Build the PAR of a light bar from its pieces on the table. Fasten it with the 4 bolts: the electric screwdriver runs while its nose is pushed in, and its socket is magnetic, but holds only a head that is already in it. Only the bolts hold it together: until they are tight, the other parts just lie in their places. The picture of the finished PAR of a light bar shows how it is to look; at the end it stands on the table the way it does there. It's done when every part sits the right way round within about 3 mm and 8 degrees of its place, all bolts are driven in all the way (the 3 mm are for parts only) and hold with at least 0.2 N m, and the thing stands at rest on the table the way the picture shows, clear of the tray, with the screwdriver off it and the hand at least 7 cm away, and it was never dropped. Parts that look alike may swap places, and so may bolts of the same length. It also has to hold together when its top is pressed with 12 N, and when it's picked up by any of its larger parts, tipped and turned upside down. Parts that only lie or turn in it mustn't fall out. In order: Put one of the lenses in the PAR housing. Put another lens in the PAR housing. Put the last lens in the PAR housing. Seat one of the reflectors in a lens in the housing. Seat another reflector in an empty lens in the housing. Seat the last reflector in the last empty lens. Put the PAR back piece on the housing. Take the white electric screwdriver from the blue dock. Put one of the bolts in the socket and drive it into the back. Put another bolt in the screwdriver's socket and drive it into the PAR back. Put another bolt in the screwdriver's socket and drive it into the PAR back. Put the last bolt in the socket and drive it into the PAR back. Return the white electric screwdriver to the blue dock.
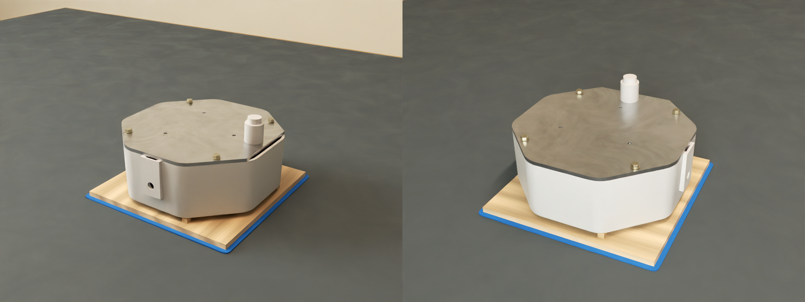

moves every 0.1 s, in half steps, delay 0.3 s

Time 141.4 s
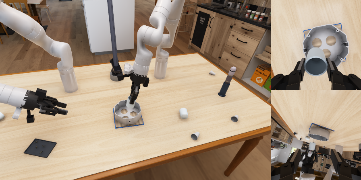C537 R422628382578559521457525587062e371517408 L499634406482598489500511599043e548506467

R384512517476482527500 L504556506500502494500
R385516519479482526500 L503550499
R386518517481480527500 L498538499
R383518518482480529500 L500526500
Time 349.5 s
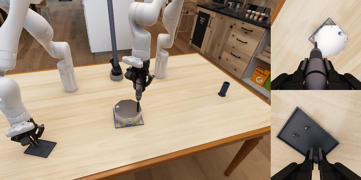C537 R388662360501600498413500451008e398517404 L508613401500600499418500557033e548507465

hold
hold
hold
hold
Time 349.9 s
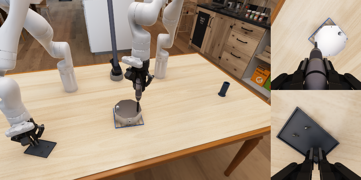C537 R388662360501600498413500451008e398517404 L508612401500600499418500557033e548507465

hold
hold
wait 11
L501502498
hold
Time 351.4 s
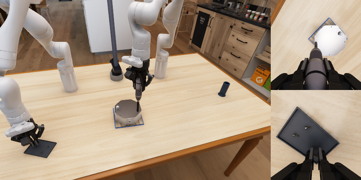C537 R388662360501600498413500451008e398517404 L508612401500600499418500557033e548507465

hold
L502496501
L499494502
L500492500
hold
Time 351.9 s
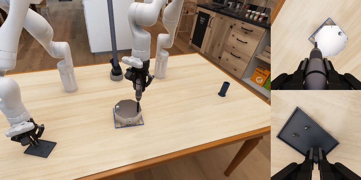C537 R388662360501600498413500451008e398517404 L508612400500600499418500557033e548507465

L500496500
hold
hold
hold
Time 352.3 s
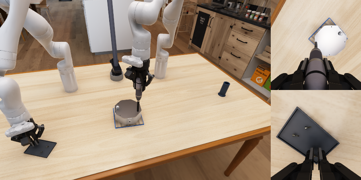C537 R388662360501600498413500451008e398517404 L508612401500600499418500557033e548507466

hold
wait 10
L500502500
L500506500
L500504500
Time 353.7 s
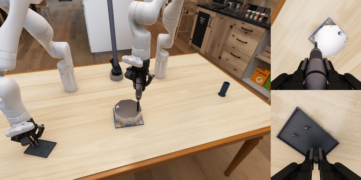C537 R388662360501600498413500451008e398517404 L508612401500600499418500557033e548507466

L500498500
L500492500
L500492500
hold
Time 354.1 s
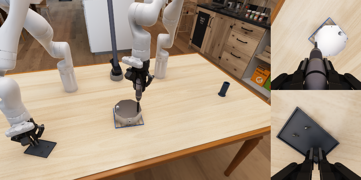C537 R388662360501600498413500451008e398517404 L508613401500600500418500557033e548507465

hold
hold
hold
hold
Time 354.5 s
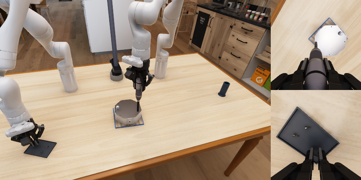C537 R388662360501600498413500451008e398517404 L508612401500600499418500557033e548507466

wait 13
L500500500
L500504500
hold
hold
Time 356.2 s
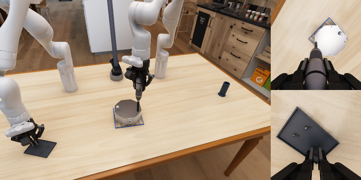C537 R388662360501600498413500451008e398517404 L508612401500600499418500557033e548507466

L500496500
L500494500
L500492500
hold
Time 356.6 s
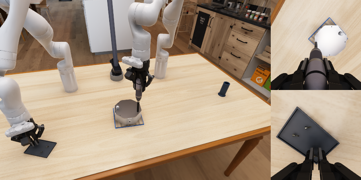C537 R388662360501600498413500451008e398517404 L508612401500600499418500557033e548507465

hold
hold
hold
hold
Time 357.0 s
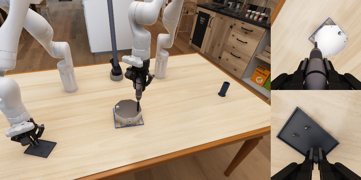C537 R388662360501600498413500451008e398517404 L508612401500600499418500557033e548507466

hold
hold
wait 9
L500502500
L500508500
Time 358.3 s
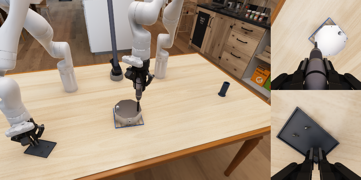C537 R388662360501600498413500451008e398517404 L508612401500600499418500557033e548507466

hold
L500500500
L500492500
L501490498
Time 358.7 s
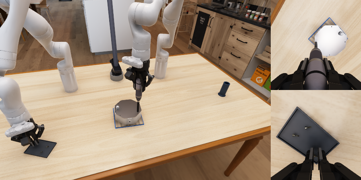C537 R388662360501600498413500451008e398517404 L508613401500600500418500557033e548507465

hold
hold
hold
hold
